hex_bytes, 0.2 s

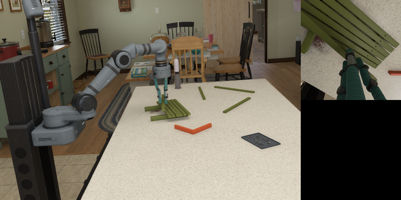R 30 543 1907, 0 100 -1, 100 0 -3, 27. Base. Camera 631, -2 27 96, 100 8 0

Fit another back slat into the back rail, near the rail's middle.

8107888297F57FC64AFF4800800800
